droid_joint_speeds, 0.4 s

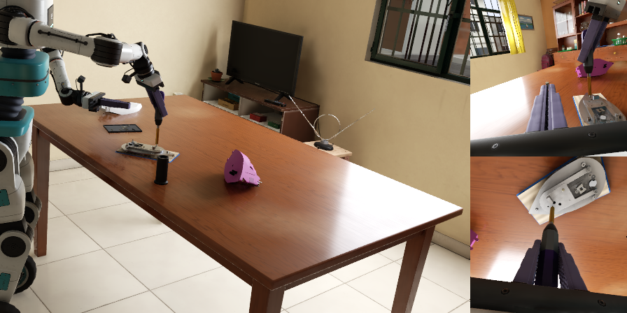R joints 84 24 -95 96 -118 65 -127, 554 -17 172, 42 20 -89, -44 90 0, 29. L joints 16 59 -81 115 -85 -56 -54, 432 163 141, 93 -36 0, -36 -93 0, 2. Torso joints 407. Base. Camera 335 -2084 726, 24 92 -32, 97 -21 12

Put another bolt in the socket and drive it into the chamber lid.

[-0.01, -0.05, -0.01, 0.07, -0.05, 0.05, 0.12, 0.85, 0.00, 0.00, 0.00, 0.00, 0.00, 0.00, 0.00, 1.00, 0.000, 0.000, 0.000, 0.000]
